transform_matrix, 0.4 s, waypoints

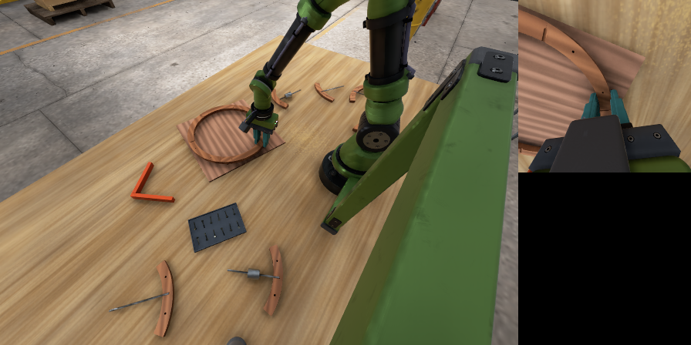R 304 65 29, 0 0 -100, -98 -21 0, 24. Camera 23 444 534, 34 -44 -83, -79 -61 0
matrix: 0.205 -0.979 0.001 0.304 -0.979 -0.205 0.004 0.065 -0.004 -0.002 -1.000 0.029; gripper: 0.024

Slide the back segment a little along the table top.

matrix: 0.206 -0.979 0.002 0.304 -0.979 -0.206 0.003 0.065 -0.002 -0.002 -1.000 0.030; gripper: 0.041
